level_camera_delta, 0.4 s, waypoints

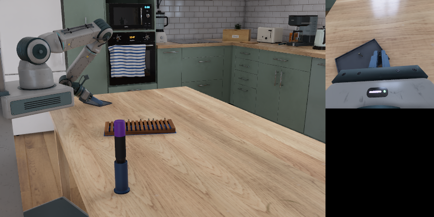R -361 493 1916, 75 57 32, 39 0 -92, 10. Base. Camera 513, 0 27 96, 100 0 0

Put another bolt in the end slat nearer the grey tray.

R500504500500500500500 B500500500
